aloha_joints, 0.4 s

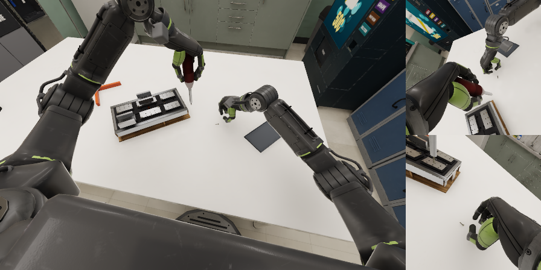R joints 49 18 -52 88 48 -66 23, 536 21 49, -10 22 -97, 85 53 3, 4, tips 17 33 106, 18 61 108, 6 43 74, -10 40 66, -21 39 60. L joints 70 37 -40 101 77 -93 -2, 500 142 257, 0 4 -100, -59 80 3, 27, tips 16 -22 124, 24 -63 125, 6 -64 125, -10 -43 56, -22 -42 51. Torso joints 356. Base. Head 12 56. Camera 94 15 553, 55 12 -83, 21 -98 0
[1.214, 0.642, -0.698, 1.764, 1.346, -1.630, -0.033, 0.28, 0.016, -0.022, 0.124, 0.024, -0.063, 0.125, 0.006, -0.064, 0.125, -0.010, -0.043, 0.056, -0.022, -0.042, 0.051, 0.862, 0.309, -0.915, 1.531, 0.838, -1.147, 0.401, 0.04, 0.017, 0.033, 0.106, 0.018, 0.061, 0.108, 0.006, 0.043, 0.074, -0.010, 0.040, 0.066, -0.021, 0.039, 0.060, 0.356, 0.000, 0.000, 0.000, 0.207, 0.971]

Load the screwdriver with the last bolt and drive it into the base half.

[1.094, 0.814, -0.628, 1.731, 1.361, -1.563, -0.154, 0.12, 0.016, -0.037, 0.120, 0.022, -0.055, 0.123, 0.006, -0.058, 0.123, -0.010, -0.043, 0.055, -0.021, -0.041, 0.051, 0.875, 0.252, -1.033, 1.539, 0.559, -1.190, 0.486, 0.04, 0.017, 0.033, 0.106, 0.018, 0.061, 0.108, 0.006, 0.043, 0.074, -0.010, 0.041, 0.066, -0.021, 0.039, 0.059, 0.356, 0.000, 0.000, 0.000, 0.207, 0.971]
